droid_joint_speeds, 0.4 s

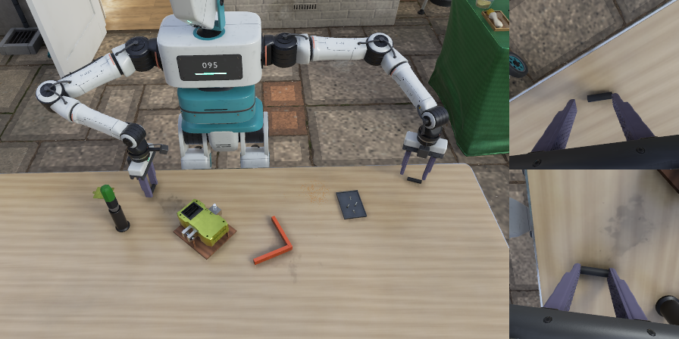R joints 72 62 -94 129 -110 80 -13, 328 -239 24, 0 0 -100, 99 -15 0, 49. L joints 83 93 -102 68 -82 72 -48, 301 697 43, 0 0 -100, 37 93 0, 64. Torso joints 331. Base. Camera 1278 155 1173, -67 -2 -75, 1 100 -3

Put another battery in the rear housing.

[0.23, -0.19, 0.23, -0.05, 0.35, 0.28, 0.27, 0.66, 0.00, -0.01, 0.00, -0.01, 0.00, 0.00, 0.00, 0.50, 0.000, 0.000, 0.000, 0.000]
